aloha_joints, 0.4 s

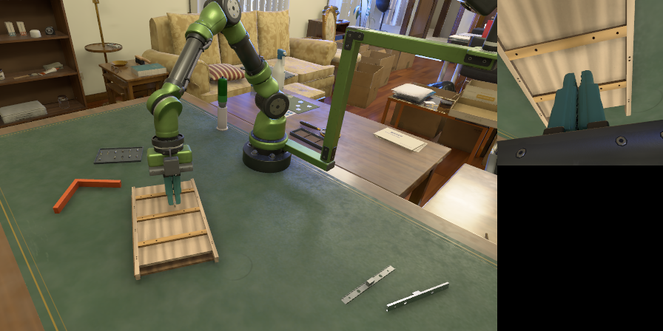R joints 22 29 38 104 -28 54 -58, 425 92 859, 8 15 -98, -90 44 0, 6. Camera 721 629 1331, -60 -60 -53, -73 69 5
[0.385, 0.512, 0.669, 1.823, -0.490, 0.940, -1.004, 0.06]

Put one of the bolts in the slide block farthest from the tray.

[0.368, 0.570, 0.745, 1.860, -0.435, 0.760, -0.902, 0.00]
